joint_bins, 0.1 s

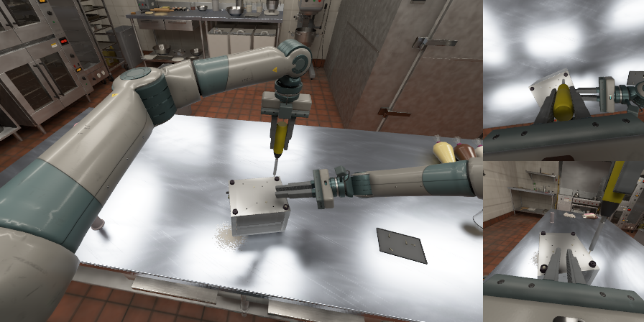R joints 87 36 -132 90 -153 -38 42, 598 -48 182, 0 95 -33, 100 -1 0, 15. L joints 92 8 -84 74 -90 96 66, 668 -28 332, -1 0 -100, 0 -100 0, 32. Torso joints 785. Camera 140 11 755, 71 11 -69, 15 -99 0

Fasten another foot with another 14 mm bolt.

128 128 128 128 128 128 128 30 127 126 127 126 127 127 127 45 128
